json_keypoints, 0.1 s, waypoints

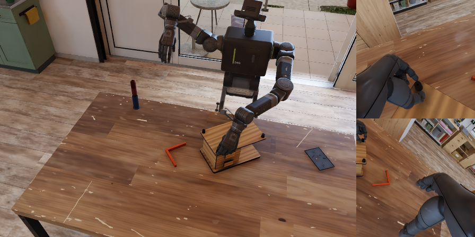R 369 -388 1245, 0 0 -100, 100 0 0, 96, tips 15 -12 123, 21 106 124, 4 106 125, -13 107 122, -28 104 102. L 705 -45 944, 0 -42 -91, -100 -1 0, 15, tips 15 -26 124, 15 -68 126, 7 -44 72, -10 -41 63, -22 -40 58. Base. Camera 1674 23 2065, -70 -20 -69, -27 96 -1
{"right": {"points": [368.4, -388.4, 1365.5, 310.5, -387.9, 1245.4, 426.5, -388.0, 1245.5], "thumb": [14.9, -12.0, 123.1], "index": [21.1, 105.7, 124.2], "middle": [3.9, 106.2, 125.3], "ring": [-12.6, 106.7, 121.6], "little": [-28.2, 104.4, 102.2]}, "left": {"points": [705.2, 5.7, 1052.9, 687.5, -44.9, 944.1, 722.9, -44.5, 944.0], "thumb": [15.2, -25.8, 124.5], "index": [15.0, -68.2, 125.8], "middle": [6.6, -44.2, 72.1], "ring": [-9.6, -41.2, 63.1], "little": [-22.0, -40.3, 57.9]}, "base": [0.0, 0.0, 0.000]}

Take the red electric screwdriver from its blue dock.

{"right": {"points": [368.9, -388.5, 1365.4, 310.5, -388.3, 1245.6, 426.5, -388.3, 1245.2], "thumb": [14.9, -11.9, 123.1]}, "left": {"points": [706.0, 5.5, 1053.5, 687.4, -45.0, 944.8, 723.1, -45.0, 944.5], "thumb": [15.3, -26.1, 124.5], "index": [15.7, -67.6, 125.8], "middle": [6.6, -43.3, 74.1], "ring": [-9.6, -40.5, 65.7], "little": [-21.3, -38.9, 59.3]}, "base": [0.5, 0.6, 0.000]}
